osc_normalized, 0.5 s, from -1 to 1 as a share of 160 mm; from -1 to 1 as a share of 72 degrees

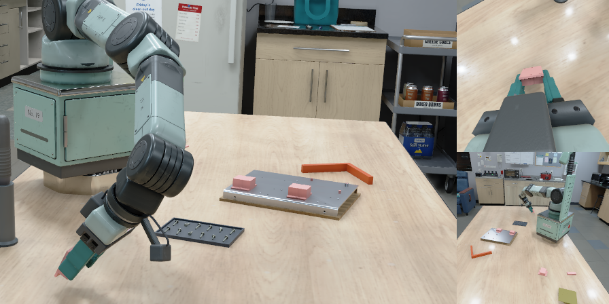R 488 -318 46, -57 -25 -79, -44 90 4, 40. Camera 1439 -890 502, -71 66 -24, 67 74 4

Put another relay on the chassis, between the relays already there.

[0.016, 0.677, 0.189, 0.377, 0.043, 0.130, 0.38]
